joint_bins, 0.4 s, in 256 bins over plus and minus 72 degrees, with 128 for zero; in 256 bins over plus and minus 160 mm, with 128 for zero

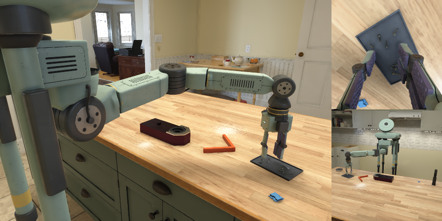R joints -6 97 97 68 81 86 -109, 790 -297 812, 0 0 -100, 74 -67 0, 40. Torso joints 620. Base. Camera -4 -515 1222, 69 65 -32, 68 -73 -1

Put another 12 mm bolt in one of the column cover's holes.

128 128 128 128 128 128 128 23 128 128 128 128
